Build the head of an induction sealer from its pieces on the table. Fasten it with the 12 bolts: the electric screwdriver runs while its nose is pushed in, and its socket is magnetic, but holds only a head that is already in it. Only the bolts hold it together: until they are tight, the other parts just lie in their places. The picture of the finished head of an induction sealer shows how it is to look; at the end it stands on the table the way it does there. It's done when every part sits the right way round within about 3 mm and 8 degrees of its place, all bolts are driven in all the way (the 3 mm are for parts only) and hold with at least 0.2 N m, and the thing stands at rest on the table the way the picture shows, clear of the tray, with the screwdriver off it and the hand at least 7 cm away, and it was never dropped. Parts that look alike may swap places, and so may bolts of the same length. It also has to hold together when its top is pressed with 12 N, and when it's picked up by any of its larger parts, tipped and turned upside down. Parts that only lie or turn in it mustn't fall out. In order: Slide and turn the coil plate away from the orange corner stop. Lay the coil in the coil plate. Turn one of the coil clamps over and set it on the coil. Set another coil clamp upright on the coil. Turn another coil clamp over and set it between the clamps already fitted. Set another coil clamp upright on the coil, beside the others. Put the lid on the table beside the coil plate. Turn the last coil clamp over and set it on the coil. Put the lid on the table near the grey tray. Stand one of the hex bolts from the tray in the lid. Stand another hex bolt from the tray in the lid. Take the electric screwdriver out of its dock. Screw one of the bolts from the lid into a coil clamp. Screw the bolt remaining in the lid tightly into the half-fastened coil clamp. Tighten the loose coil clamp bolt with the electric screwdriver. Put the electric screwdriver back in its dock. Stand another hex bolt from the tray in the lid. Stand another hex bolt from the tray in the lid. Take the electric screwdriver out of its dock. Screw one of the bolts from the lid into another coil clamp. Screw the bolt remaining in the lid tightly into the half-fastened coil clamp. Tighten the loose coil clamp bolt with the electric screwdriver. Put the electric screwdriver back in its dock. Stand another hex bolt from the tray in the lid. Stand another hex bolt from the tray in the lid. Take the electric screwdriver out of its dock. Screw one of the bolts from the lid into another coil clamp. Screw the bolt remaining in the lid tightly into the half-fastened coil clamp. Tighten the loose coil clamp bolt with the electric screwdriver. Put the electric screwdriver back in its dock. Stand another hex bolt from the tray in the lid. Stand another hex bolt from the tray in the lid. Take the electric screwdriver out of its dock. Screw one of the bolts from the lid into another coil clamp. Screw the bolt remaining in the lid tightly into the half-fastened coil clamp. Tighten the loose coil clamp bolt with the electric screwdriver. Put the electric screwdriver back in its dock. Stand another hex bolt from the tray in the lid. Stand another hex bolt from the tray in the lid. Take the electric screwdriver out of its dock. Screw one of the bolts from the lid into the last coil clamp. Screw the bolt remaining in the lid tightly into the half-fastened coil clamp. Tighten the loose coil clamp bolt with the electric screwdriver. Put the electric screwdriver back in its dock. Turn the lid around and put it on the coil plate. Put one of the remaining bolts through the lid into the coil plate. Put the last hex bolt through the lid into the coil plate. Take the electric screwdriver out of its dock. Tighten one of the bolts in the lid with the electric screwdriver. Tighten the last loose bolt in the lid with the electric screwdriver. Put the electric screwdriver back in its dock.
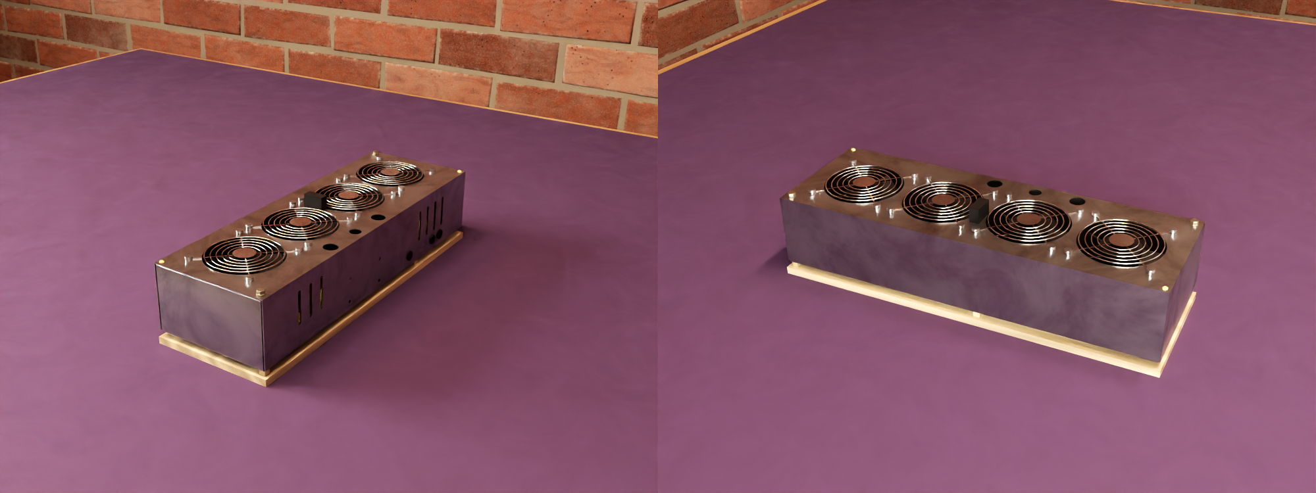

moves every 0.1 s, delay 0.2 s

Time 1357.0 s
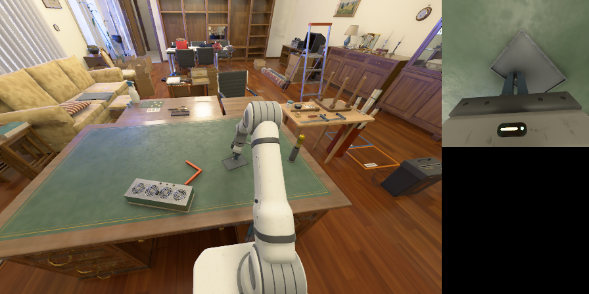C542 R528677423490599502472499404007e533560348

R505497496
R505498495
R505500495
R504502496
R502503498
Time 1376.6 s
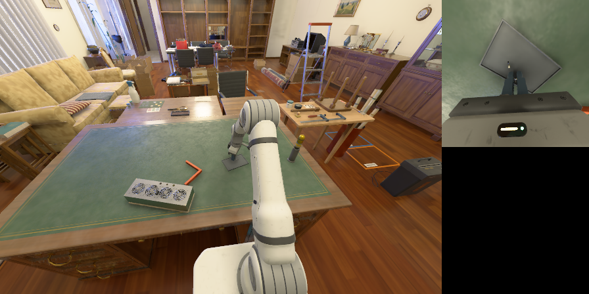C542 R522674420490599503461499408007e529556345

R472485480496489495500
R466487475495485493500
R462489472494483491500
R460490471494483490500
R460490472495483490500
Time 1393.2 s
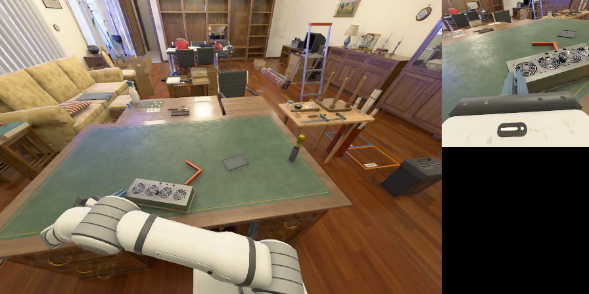C542 R385657344539533586591498459007e442587282

hold
R500501500
hold
R500501500
hold
R500501500
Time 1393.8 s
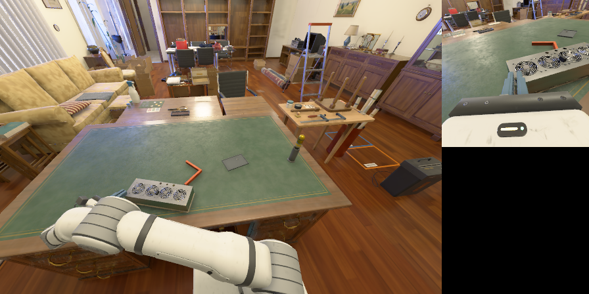C542 R385657344539533586591498459007e441587282

R500502500
R500500500
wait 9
R500499500
R500498500
hold
R500499499
R500500499
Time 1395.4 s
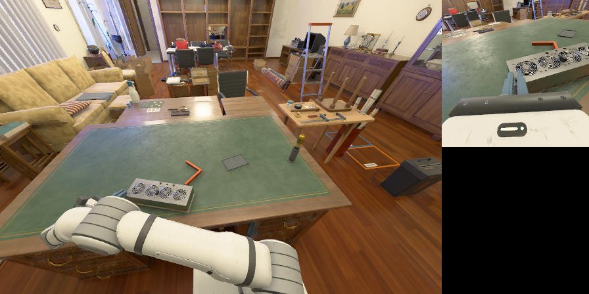C542 R385657344539533586591498459007e442587282

R500501499
R500502500
R500502500
hold
R501501500
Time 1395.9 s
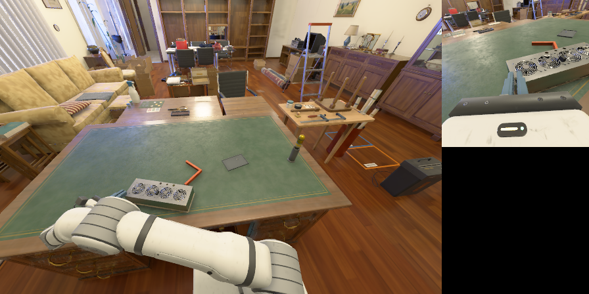C542 R385657344539533586591498459007e441587282

hold
R500501500
hold
R500501501
R500501501
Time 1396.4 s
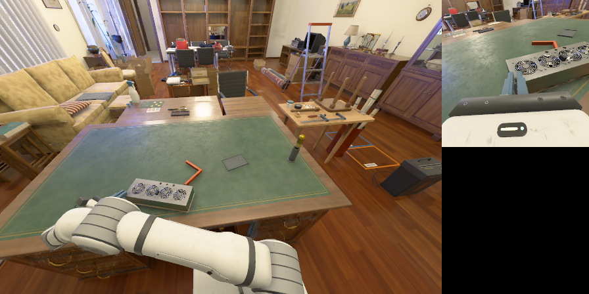C542 R385658344539533586591498459007e441588282

R500500500
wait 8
R500500501
R499501501
R499502501
R499502501
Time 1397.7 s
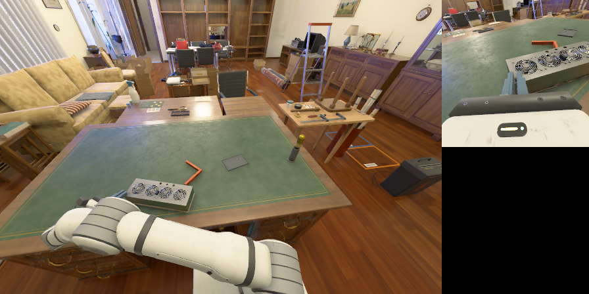C542 R385658344539533586591498459007e441588282

R499502500
hold
R500502500
hold
R501501500
hold
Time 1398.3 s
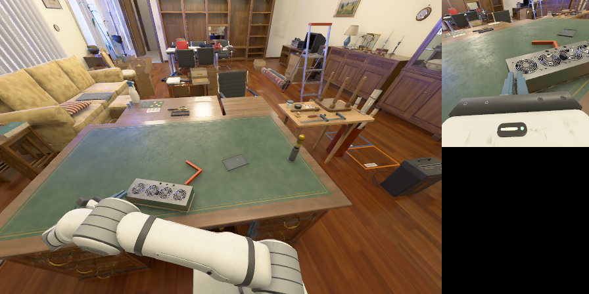C542 R385659344539533586591498459007e441589282

R501502501
hold
R501501502
R500501503
R499502503
R499502502
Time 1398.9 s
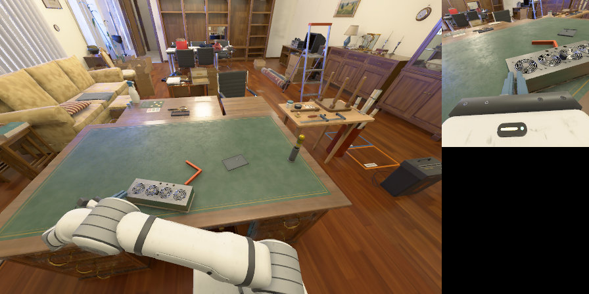C542 R385659344539533586591498459007e441588282

hold
R500501500
R500501499
hold
R501501499
R502502499
R502502500
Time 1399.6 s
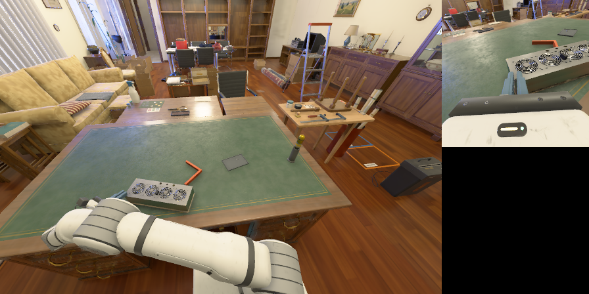C542 R385659344539533586591498459006e441589282

R501501501
R500501501
hold
R499501501
hold
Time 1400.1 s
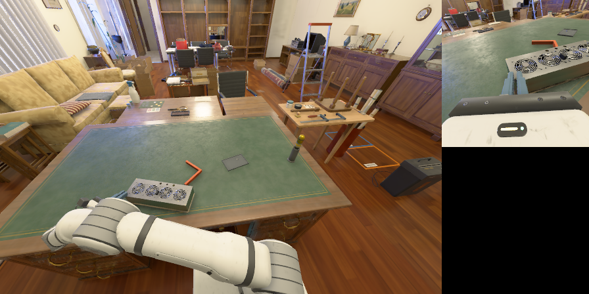C542 R385659344539533586591498459007e441589282

hold
R500501501500500500500
hold
R500501501500500500513
hold
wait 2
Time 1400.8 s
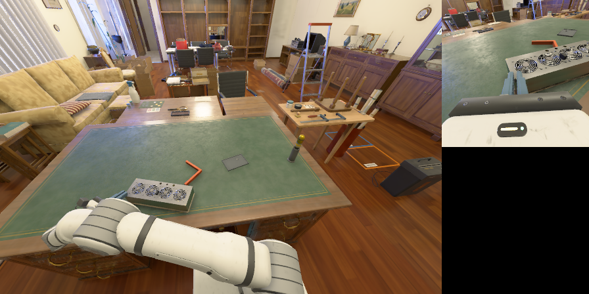C542 R385659344540533586591498459011e441589282

hold
hold
hold
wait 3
R500500500
R499499499
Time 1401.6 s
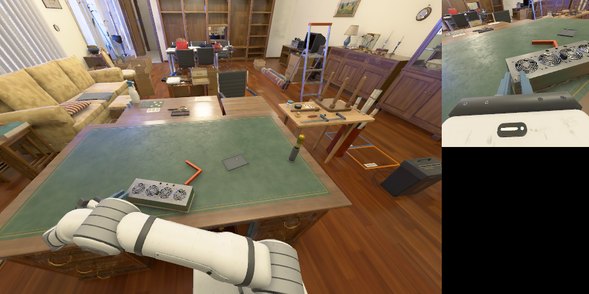C542 R385659344540533586591498459019e441589282

R498497496
R496494491
R494492488
R493494485
R494496484500500500521
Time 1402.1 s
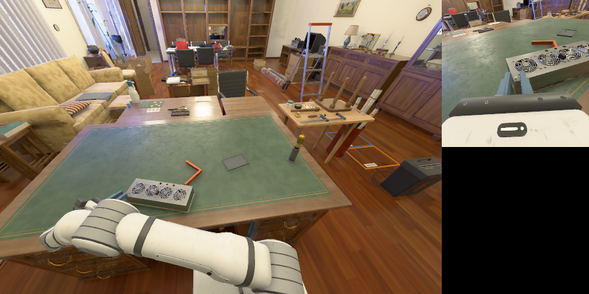C542 R384658342540533586591498459019e441589281

R495497487
R497499492
R498500496
hold
hold
